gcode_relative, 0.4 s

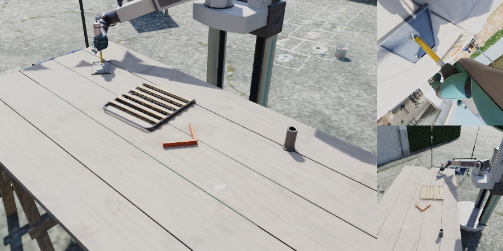R 608 -370 114, 98 14 -13, -17 94 -31, 0, tips 36 65 102, 19 31 73, 6 29 74, -8 26 69, -21 27 69. Base. Camera 1573 1208 853, -61 -56 -56, -68 73 1

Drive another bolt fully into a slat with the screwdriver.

G91 G1 X-4.1 Y-13.6 Z-0.2 A0.0 B-0.2 C-15.9 S0.0
